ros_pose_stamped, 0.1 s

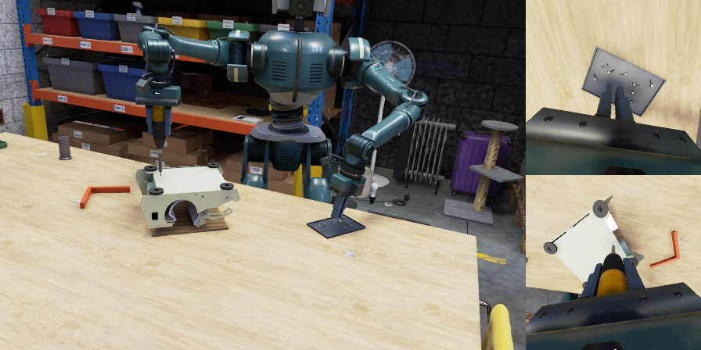R 526 -396 265, 0 0 -100, -1 -100 0, 35. L 533 115 49, 1 -19 -98, -68 72 -14, 8. Base. Camera 1680 -133 579, -94 2 -35, 0 100 6
right_pose: {position: {x: 0.5261, y: -0.3962, z: 0.2654}, orientation: {x: -1.000, y: 0.005, z: -0.001, w: 0.002}}
right_gripper: {position: 0.0347}
left_pose: {position: {x: 0.5330, y: 0.1152, z: 0.0488}, orientation: {x: 0.361, y: -0.928, z: 0.090, w: 0.032}}
left_gripper: {position: 0.0083}
base: {forward: 0.0000, left: 0.0000, turn_left: 0.000}

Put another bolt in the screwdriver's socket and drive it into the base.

right_pose: {position: {x: 0.5254, y: -0.3963, z: 0.2629}, orientation: {x: -1.000, y: 0.005, z: -0.002, w: 0.000}}
right_gripper: {position: 0.0001}
left_pose: {position: {x: 0.5424, y: 0.1398, z: 0.0388}, orientation: {x: 0.308, y: -0.951, z: 0.020, w: 0.009}}
left_gripper: {position: 0.0091}
